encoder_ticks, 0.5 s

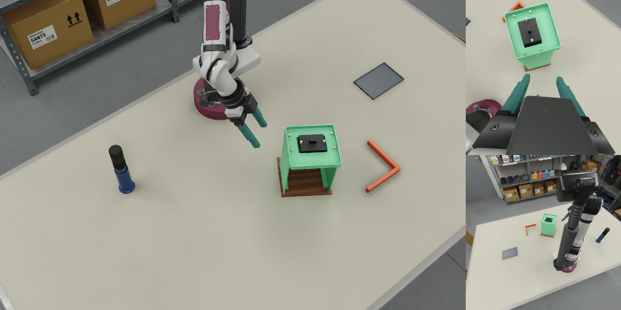R joints 38 0 123 17 64 -110, 312 -100 1005, 36 30 -88, 58 -81 -3, 56. Camera 898 -643 2135, -43 33 -84, 61 79 0
2475,2053,3450,2239,2776,802,56

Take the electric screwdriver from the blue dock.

2708,2009,3474,2169,2755,961,56
